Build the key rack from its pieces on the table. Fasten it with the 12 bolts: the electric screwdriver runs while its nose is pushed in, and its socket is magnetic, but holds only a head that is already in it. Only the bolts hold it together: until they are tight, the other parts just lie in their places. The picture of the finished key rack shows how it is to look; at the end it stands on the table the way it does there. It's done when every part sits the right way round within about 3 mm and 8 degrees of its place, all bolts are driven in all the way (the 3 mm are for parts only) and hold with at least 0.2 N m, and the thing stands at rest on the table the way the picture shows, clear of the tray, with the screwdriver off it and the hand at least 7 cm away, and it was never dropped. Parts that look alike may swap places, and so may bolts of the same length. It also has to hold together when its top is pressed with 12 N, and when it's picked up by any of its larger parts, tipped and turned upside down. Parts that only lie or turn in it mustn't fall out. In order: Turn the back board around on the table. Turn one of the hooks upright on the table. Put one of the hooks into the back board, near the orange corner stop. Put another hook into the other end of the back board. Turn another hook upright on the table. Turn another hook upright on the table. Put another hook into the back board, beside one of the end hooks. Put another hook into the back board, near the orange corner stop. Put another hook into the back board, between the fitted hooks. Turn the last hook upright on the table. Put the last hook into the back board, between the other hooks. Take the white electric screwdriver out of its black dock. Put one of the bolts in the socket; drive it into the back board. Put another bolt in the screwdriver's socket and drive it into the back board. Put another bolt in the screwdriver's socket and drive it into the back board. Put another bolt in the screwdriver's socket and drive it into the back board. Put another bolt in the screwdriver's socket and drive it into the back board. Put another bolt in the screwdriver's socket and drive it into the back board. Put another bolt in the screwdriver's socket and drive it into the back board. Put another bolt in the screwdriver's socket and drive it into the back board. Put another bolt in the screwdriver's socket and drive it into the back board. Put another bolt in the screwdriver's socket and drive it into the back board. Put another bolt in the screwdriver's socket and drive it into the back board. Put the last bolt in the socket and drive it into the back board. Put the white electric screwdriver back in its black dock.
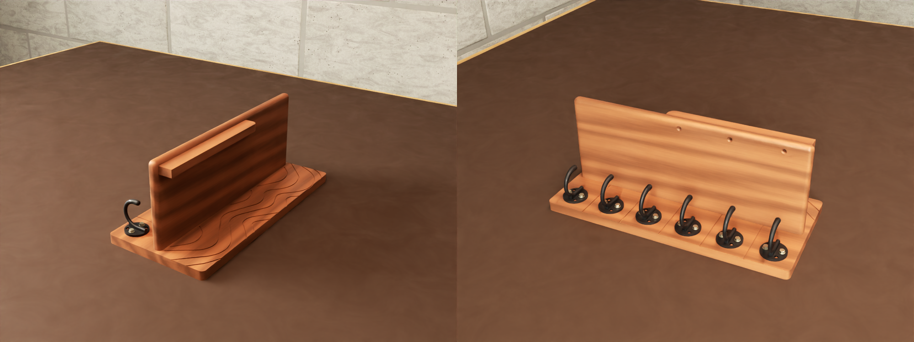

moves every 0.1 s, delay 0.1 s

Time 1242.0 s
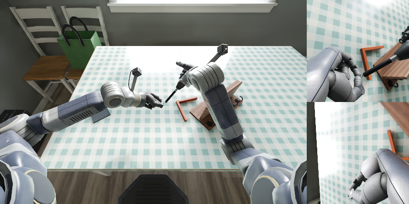C553 R532590369451520585562576518000t516521624i521527614m506539574r490538574l478537572e576617286 L512614334588543478505447415000t518460606i520449608m506456566r490458559l479460554e398591291 E500553

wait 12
Ri503486488
hold
Ri503486487
hold
hold
hold
hold
hold
hold
hold
hold
hold
hold
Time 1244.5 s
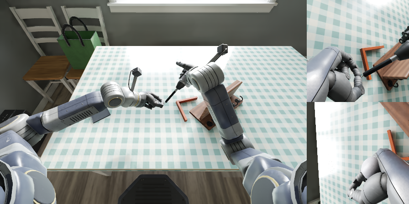C553 R532590369451520585562576518000t516522624i521527614m506539574r490538574l478537572e576617286 L512614334588543478505447415000t518460606i520449608m506456566r490458559l479460554e398591291 E500553

hold
hold
hold
hold
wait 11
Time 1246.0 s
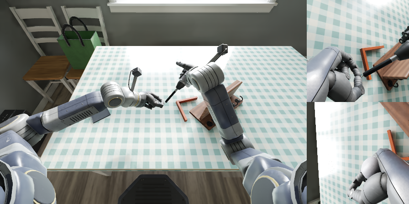C553 R532590369451520585562576518000t516522624i521527614m506539574r490538574l478537572e576617286 L512614334588543478505447415000t518460606i520449608m506456566r490458559l479460554e398591291 E500553

Ri503485487
hold
Rt508526492
Rt508525493i504484486
Ri504484485
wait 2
Rt508526492i503485486 Lt500500499i500499499m500501502r500500501l500500501
Lt500505501i499493500m500501505r500500503l501501503
Lt500508501i499488500m500501507r500500504l500501504
Lt500508502i498490501m500500506r500500504l500500503
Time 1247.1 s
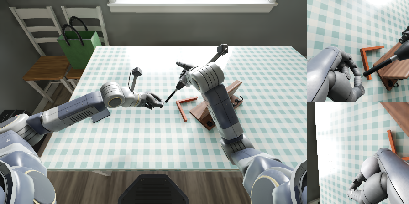C553 R532590369451520585562576518000t515522624i521527614m506539574r490538574l478537572e576617286 L512614334588543478505447415000t518461605i520448607m506456568r490458560l479460554e398591291 E500553

Lt500505501r500500502l500500502
L500500498t500502500r500500502l500500502
R503495502 L496503495r500501501
R508491504 L491507493r500501501e492500492
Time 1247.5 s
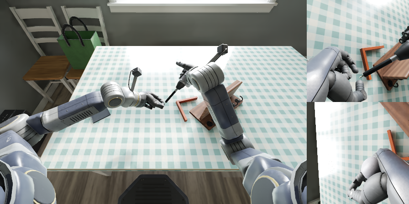C553 R532590369451520585562576518000t515522624i521527614m506539574r490538574l478537572e576617286 L512614334588543478505447415007t518469607i518437608m506457574r490458564l479460558e398592291 E500553

R513490499499499500500 L482510495501505503500r500501501l501501500
R517490491500497499500 L474511499502510506500
R520490486502493496500 L465511505505515508500
R521490483504488494500 L459510511507520510500t499497500i500503500
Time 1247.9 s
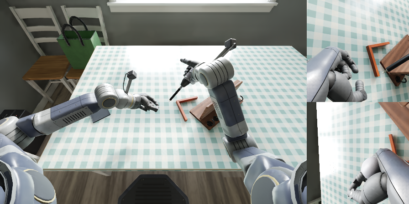C553 R536587369450520584562576519000t515522624i521527614m506539574r490538574l478537572e578615286 L507617332585545474502448415007t518469606i518437608m506457574r490460566l479461559e393588286 E500553

R519490482507484492500e516508472 L457508513508524511500t500495500i501505500
R516492481509481491500 L458507513509525511500i501505500
R513494479510479491500 L459507514511525511500i500505500
R511496478512477491500 L459507515512525510500i500505500
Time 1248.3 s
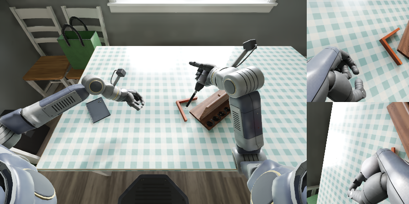C553 R545583361434519572563565541000t515522624i521527614m506539574r490538574l478537572e584620274 L486624337564562454480457412001t518465606i519441608m506457574r490460566l479461559e389583284 E500553

R511497475514475491500e498515462 L459506515513525508500t500499500i501505500
R512498471516474492500 L459507514513526507500t500498500i501505499
R513499468517474494500 L458508513514526506500t500497500e500496503
R514501467517473495500 L458510512515525505500t500497500i500502500
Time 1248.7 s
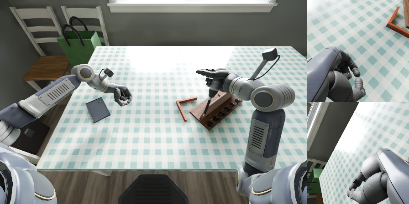C553 R549582349414515548549546574000t515521624i521527614m506539574r490538574l478537572e582626258 L467627344536578449452469418000t518463606i519447608m506457574r490460566l479461559e389582286 E500553

R517504466518473497500 L458510513516525504500t500496500
R521508466518473499500 L458510515515526502500t500495500
R523512470518473501500 L458511515515526500500t500499499i500502499e504502504
R523516477517473502500t509527492 L458513514515525499500t500497497i500504497m500500497r500500498l500499498
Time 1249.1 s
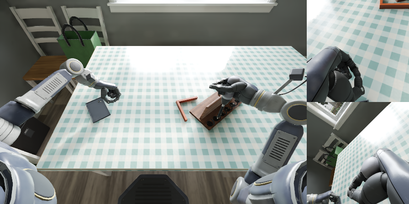C553 R555583336403511520522524595000t515521624i521527614m506539574r490538574l478537572e577629250 L450631350516589457428481433000t518461607i519448608m506457574r490460566l479461559e389582286 E500553

R515516490513479502500 L458513513515525498500i501504497r500500497l500500497
R504516503508486501500 L459513512515524497500m500500497r500500497l500500497
R497519507504492500500 L465514509512520497500m500500497r500500497l500500498
R497522504 L475516507508515497500m500500497r500500497l500499498
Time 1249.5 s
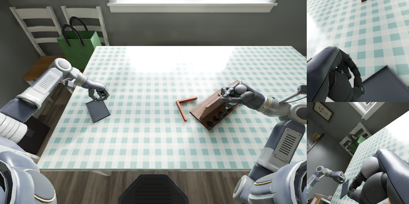C553 R563590328401506487487500599000t515521624i521527614m506539574r490538574l478537572e581627252 L429638358506597476406497465000t517460606i519449607m506457571r490460563l479461557e391584288 E500553

R499521501e496502496 L486517504505508499500m500500497r500499498e509500510
R500517499 L495516501502503500500m500500497r500499498l500499498
R501510499 L499509499m500499498
R500503499 Lr500499499
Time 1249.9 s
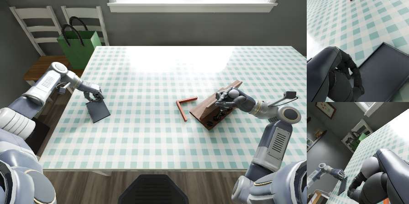C553 R562599330401506485485499599000t515521624i521527614m506539574r490538574l478537572e579628251 L422646360506598483402502479000t517460606i520449607m507456568r490459560l478460554e395585292 E500553

hold
R499499499501500498500
R500499499
hold
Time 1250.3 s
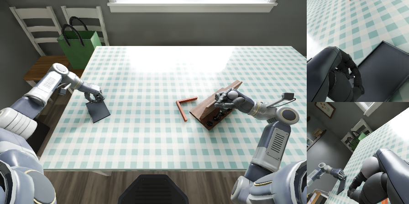C553 R562600330401506485485499599000t515521624i521527614m506539574r490538574l478537572e578628251 L422646360505598483402502479000t517460606i520449607m507456567r490458559l478460554e395585292 E500553

L500500499
hold
hold
hold
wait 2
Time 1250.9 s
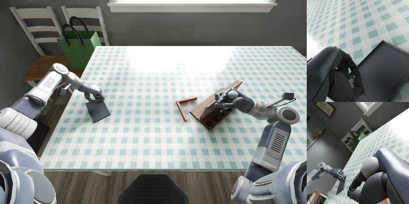C553 R562600330401507485485499599000t515521624i521527614m506539574r490538574l478537572e579628251 L421647360505598483402502479000t517460606i520449607m507456567r490458559l478460554e395585292 E500553

hold
hold
hold
hold
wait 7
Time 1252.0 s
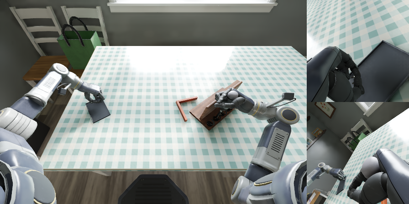C553 R562600330401507485485499599000t515521624i521527614m506539574r490538574l478537572e579628251 L421647360505598483402502479000t517460606i520449607m507456567r490458559l478460554e395585292 E500553

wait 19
Ri503486487
hold
hold
hold
hold
hold
hold
hold
hold
hold
hold
hold
hold
hold
hold
hold
hold
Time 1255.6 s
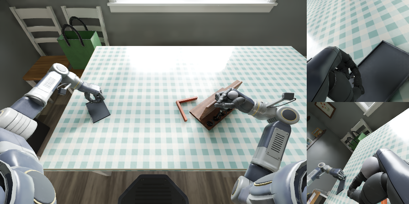C553 R562600330401507485485499599000t515521624i521527614m506539574r490538574l478537572e579628251 L421647360505598483402502479000t517460606i520449607m507456567r490458559l478460554e395585292 E500553

hold
hold
hold
hold
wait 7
